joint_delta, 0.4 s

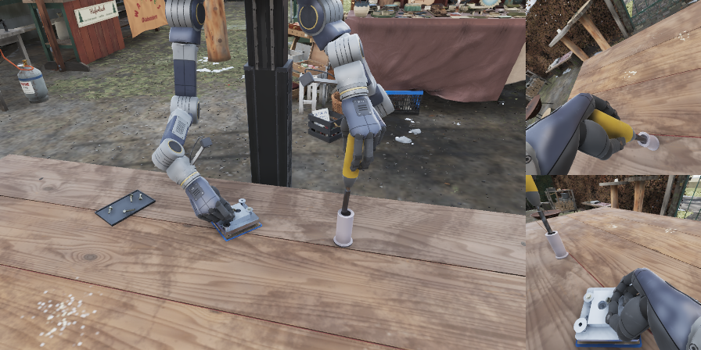R joints 1 20 -18 66 53 -60 -16, 482 48 35, -32 54 -78, 86 51 0, 0, tips 19 41 106, 19 53 107, 7 45 63, -10 43 56, -22 42 51. L joints 60 42 -54 110 19 -101 36, 479 351 240, -1 -1 -100, -86 -50 2, 23, tips 17 -28 125, 24 -66 125, 7 -66 124, -10 -43 56, -21 -42 51. Torso joints 621. Base. Camera 1216 359 662, -81 -24 -54, -26 96 -4

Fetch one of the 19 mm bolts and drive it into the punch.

R500500500499501500499500t499505497i501495497m500500500r500500500l500500500 L530435470475468567480485t501477493i498510497m499515492r500500500l500500500 B500500500
